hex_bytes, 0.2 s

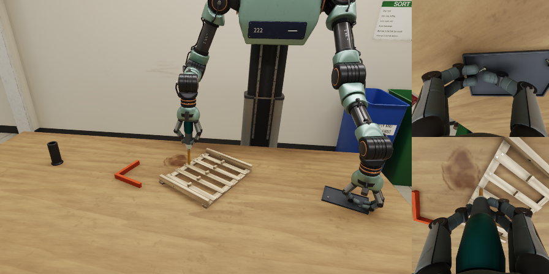R -67 472 963, -2 100 -2, 100 2 -9, 21, tips 0 -20 145, 12 20 146, -12 16 146. L 545 602 722, 10 99 5, -80 5 59, 6, tips 0 12 129, 12 -11 130, -12 -11 131. Base. Camera 605, 0 43 90, 100 -1 0

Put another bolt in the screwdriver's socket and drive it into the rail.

8017FF804800800800F43800800800800800800800800800800800800800800800FFF8008007F380080C7FD800800800800800800
